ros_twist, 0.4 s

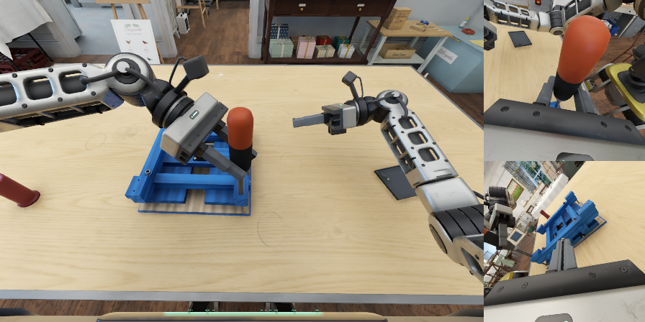R 497 -146 127, 2 97 -25, 85 -15 -51, 2. L 307 -3 202, -37 -79 -48, -91 42 0, 36. Base. Head 0 52. Camera 115 0 452, 62 0 -79, 0 -100 0

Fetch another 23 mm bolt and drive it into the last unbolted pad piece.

right_twist: {linear: {x: 0.030, y: 0.097, z: 0.009}, angular: {x: 0.33, y: -1.03, z: 0.20}}
right_gripper: {position: 0.000}
left_twist: {linear: {x: 0.000, y: -0.003, z: -0.001}, angular: {x: 0.00, y: 0.00, z: 0.00}}
left_gripper: {position: 0.026}
cmd_vel: {linear: {x: 0.000, y: 0.000}, angular: {z: 0.000}}
head: {pan: 0.00, tilt: 0.00}
